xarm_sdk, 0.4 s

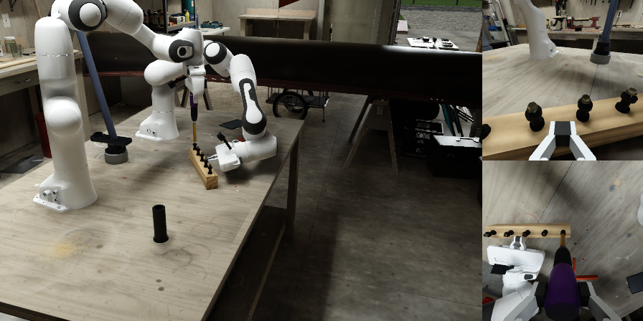R 338 105 1048, 0 -1 -100, -58 82 -1, 34. L 450 -15 829, -89 -42 -19, -43 90 0, 0. Camera 1007 -1458 1511, -26 88 -40, 96 29 2
right.set_servo_cartesian([337.6, 104.9, 1047.6, -179.6, -0.5, -144.7])
right.set_gripper_position(364)
left.set_servo_cartesian([449.8, -14.7, 829.0, -179.2, -79.0, -155.5])
left.set_gripper_position(0)

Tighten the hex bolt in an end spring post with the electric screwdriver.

right.set_servo_cartesian([336.8, 103.7, 1042.6, -179.3, -0.5, -144.7])
right.set_gripper_position(261)
left.set_servo_cartesian([449.7, -14.3, 827.0, -179.5, -78.9, -155.1])
